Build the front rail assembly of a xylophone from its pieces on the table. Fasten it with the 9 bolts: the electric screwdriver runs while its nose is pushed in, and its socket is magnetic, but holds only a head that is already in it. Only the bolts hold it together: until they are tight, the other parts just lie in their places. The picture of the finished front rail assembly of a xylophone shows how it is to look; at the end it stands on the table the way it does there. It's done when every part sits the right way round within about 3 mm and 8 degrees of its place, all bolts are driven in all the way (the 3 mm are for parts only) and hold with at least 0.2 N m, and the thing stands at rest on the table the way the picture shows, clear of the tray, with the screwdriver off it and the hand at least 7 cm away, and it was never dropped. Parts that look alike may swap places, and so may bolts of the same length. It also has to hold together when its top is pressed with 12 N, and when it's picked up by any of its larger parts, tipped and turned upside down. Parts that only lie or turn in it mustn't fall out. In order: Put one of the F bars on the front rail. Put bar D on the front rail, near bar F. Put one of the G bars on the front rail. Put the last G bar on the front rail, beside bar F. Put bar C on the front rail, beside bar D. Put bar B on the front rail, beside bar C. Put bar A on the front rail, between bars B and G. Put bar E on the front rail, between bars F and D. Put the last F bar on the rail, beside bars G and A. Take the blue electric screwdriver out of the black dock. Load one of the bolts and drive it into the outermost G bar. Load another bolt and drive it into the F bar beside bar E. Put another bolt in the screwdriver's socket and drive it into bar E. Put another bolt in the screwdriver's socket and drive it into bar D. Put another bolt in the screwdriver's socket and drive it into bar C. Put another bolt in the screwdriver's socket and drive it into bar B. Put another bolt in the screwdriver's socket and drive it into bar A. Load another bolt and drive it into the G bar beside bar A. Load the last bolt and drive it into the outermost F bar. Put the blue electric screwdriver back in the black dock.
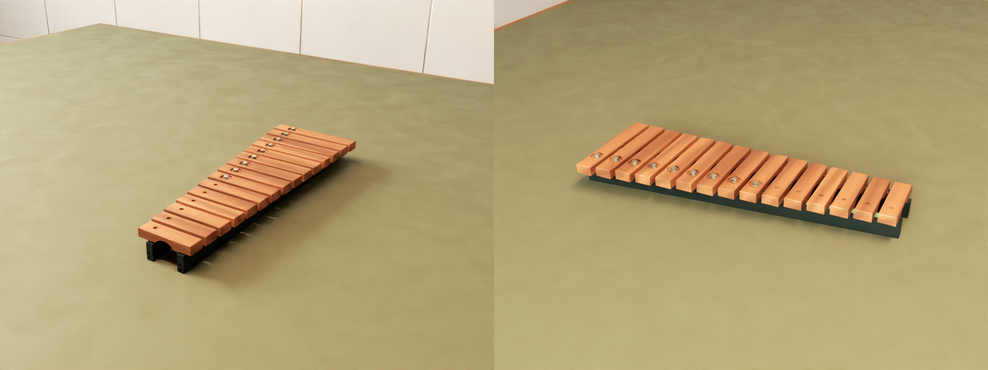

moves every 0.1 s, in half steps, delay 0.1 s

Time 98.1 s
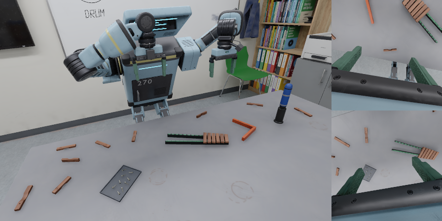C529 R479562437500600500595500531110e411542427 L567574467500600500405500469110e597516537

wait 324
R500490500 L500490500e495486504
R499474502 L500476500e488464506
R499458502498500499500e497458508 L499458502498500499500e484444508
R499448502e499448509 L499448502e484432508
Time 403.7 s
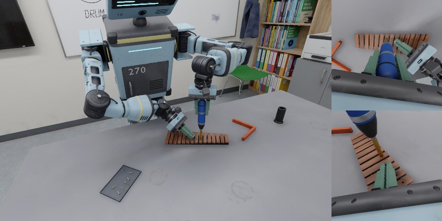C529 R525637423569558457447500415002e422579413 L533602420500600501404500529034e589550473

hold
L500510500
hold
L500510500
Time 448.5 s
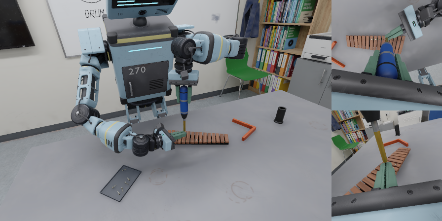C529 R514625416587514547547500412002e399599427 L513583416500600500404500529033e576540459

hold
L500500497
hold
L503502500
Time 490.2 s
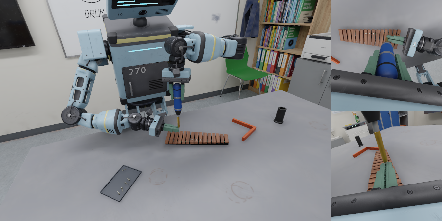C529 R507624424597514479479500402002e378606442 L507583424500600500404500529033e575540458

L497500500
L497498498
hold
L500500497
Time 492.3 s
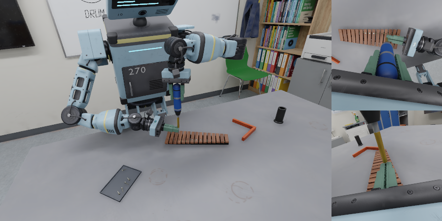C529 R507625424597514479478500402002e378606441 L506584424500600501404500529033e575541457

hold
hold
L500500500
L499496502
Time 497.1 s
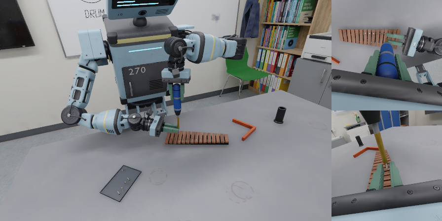C529 R507624424597514480479500402015e377606441 L506584424500600500404500529033e575540457

R482496502500502503500
R467496498504502505500 L502498501
R455492484511502513500 L507502500
R445490467520504527500e460406419 L517506497
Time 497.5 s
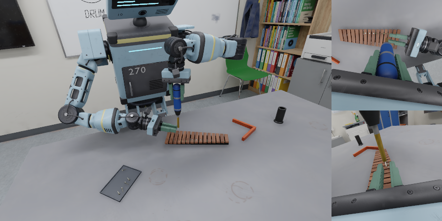C529 R502624424596517479478502402015e371600437 L507584424500600500404500529033e575541458

R441490452526506536500e467386409 L524508495
R443498446526506539500e479386420 L527510493
R447500447526508539500e490390431 L529512494
R447500444528510540500 L526512494
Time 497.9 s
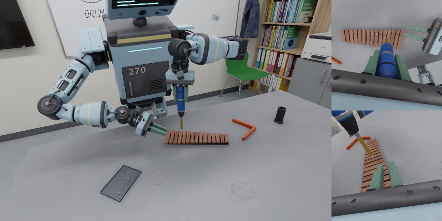C529 R489622413587545480472513405015e366576420 L512586423500600501404500529033e579542461

R443504439528512543500 L524516495
R439508434529514545503e517382453 L522520496
R436508434528516547500 L515522496
R432510431525518550492 L508522499
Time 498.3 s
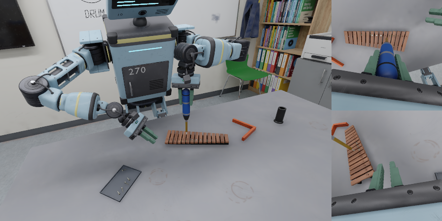C529 R477623400567573485457521412018e369552410 L517591422500600501404500529033e581545463

R426516424526522553500 L503516500
R423526425528524557492 L500512500
R426536429525524558500
R432544434519524556500
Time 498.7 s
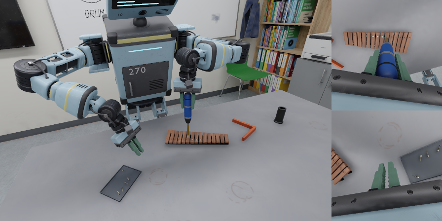C529 R460628384531595493436516425008e378541406 L518595421500600501404500529033e582546464

R446548449513520544500
R464546464509514531500
R478538479503508520500
R491526491
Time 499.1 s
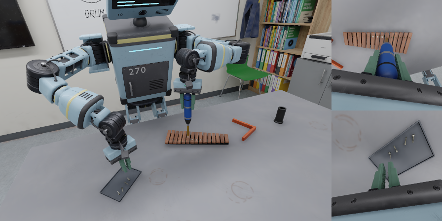C529 R450637374502600501424502435008e389545403 L518595421500600501404500529033e582546464

R497514498
R500506500500500500500
hold
hold
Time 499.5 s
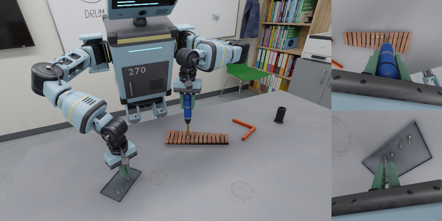C529 R449640374500600500424500436008e390546403 L518594421500600500404500529033e582546464

hold
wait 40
R501502498 L500502500
R502506497500500500503 L500508500e502498501
R505512496499498502503 L499512502
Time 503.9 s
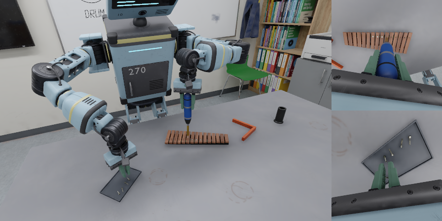C529 R450641374500600500424500435008e390546403 L518595421500600501404500529033e582547464

R505516496 L500510500
R502518497500500500497e514506498 L502508501
R501514498 L500504500
R501510498500500500500
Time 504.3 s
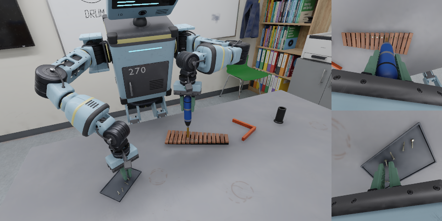C529 R450644373500600500424500435007e393548403 L518598421500600501404500529033e582547464

R499508502 L501500498
hold
R500500500500500500493 L502498501
R500500500 L500498503
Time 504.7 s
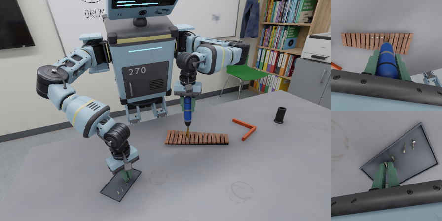C529 R451645373499600500424500435003e393548403 L518598421500600501404500529033e582547464

L498498503
hold
L497498500
L497498498
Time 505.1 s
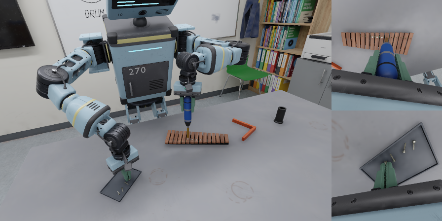C529 R451645373499600500424500435002e393548403 L518598422500600500404500529033e582548464

L500498497
hold
L502500501
hold
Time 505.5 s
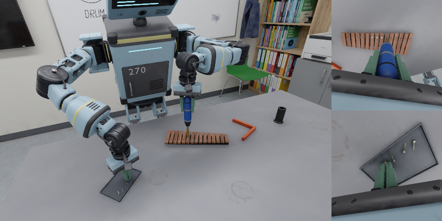C529 R451645373499600500424500435002e393548403 L517598421500600501404500529033e582548464

L500500500
hold
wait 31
R500498500
R502492501 L500500500
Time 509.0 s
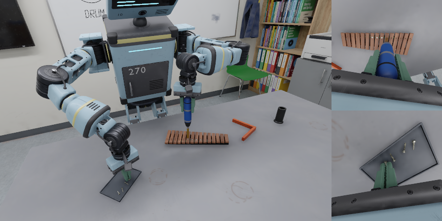C529 R451645373499600500424500435002e393548403 L518599421500600501404500529033e582548464

R504482505500498497500
R514470515497494493500 L502500501
R527458527496490485500 L499500502
R544454544493484475500 L499502502
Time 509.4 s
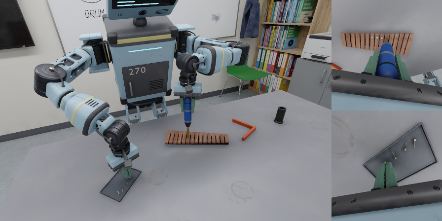C529 R453640375503600499426502433002e389545403 L518599421500600501404500529033e582548464

R558456559491478469500e465478507 L500502500
R566464570487474466500 L500502500
R569474575484474464500 L500502500
R574484578483474463500 L501502498
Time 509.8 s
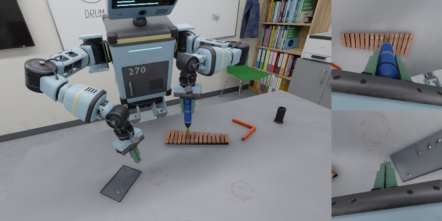C529 R465632389527596493440511421002e383543404 L518600421500600501404500529033e582549464

R575488581481474462500
R578492583478474462500 L503498500
R580492585478476462500 L503498502
R581492586475476462500 L500498503
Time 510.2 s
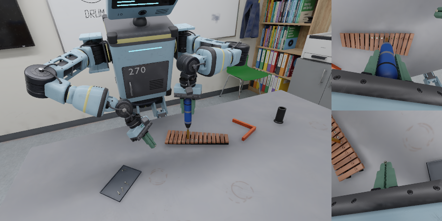C529 R482629406554583488460512409002e383553406 L518600421500600501404500529033e582549464

R577492581473478463500 L498498503
R570496568476484468500 L496498502
R564504551480488476500 L496498499
R555518530487492483500 L498498496
